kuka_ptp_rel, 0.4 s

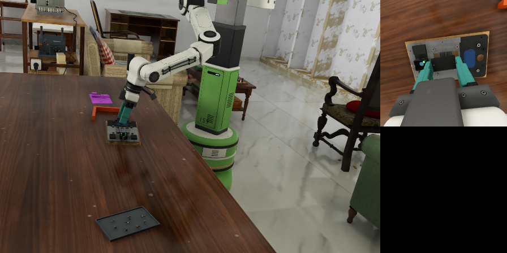R joints -56 70 103 70 -82 -58 24, 885 103 73, 20 -17 -97, -64 -77 0, 53. Torso joints 486. Base. Camera 1956 1092 629, -79 -49 -36, -56 82 13

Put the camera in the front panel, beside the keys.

PTP_REL {A1 1.35, A2 -3.33, A3 -5.53, A4 -13.69, A5 -6.16, A6 0.41, A7 18.97}
GRIP(43.1)
